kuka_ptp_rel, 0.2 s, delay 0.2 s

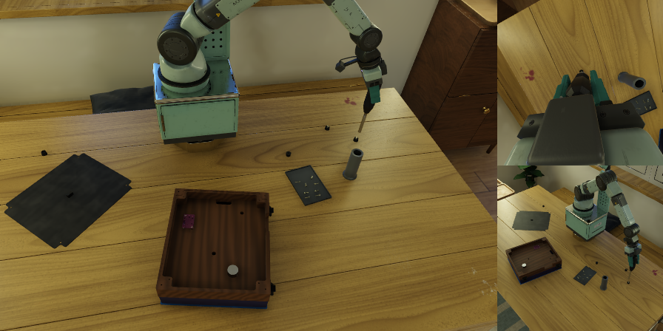R joints -70 43 11 93 -18 24 14, 129 568 213, 8 36 -93, 98 -20 0, 38. Camera 1063 -76 973, -66 17 -73, 20 98 5

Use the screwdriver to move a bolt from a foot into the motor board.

PTP_REL {A1 -0.09, A2 0.10, A3 -0.10, A4 0.13, A5 -0.06, A6 -0.25, A7 0.11}
GRIP(28.1)
